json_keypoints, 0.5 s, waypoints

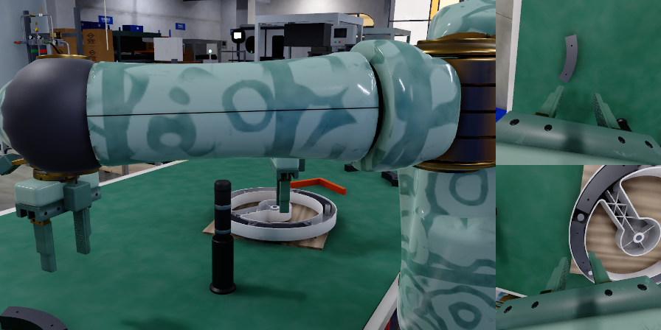R 459 -164 93, -1 0 -100, 60 -80 0, 38. L 578 293 124, -1 0 -100, 13 -99 0, 54. Base. Camera 33 648 417, 52 -82 -25, -84 -54 1
{"right": {"points": [460.8, -163.8, 213.4, 442.1, -141.4, 93.5, 476.9, -187.3, 93.3]}, "left": {"points": [579.0, 293.2, 243.7, 582.2, 256.8, 123.6, 572.8, 330.1, 123.9]}, "base": [0.0, 0.0, 0.000]}

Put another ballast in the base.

{"right": {"points": [460.5, -164.5, 213.2, 442.1, -141.5, 93.3, 476.9, -187.5, 93.0]}, "left": {"points": [598.3, 326.6, 214.6, 603.1, 288.4, 94.5, 593.9, 365.1, 94.6]}}
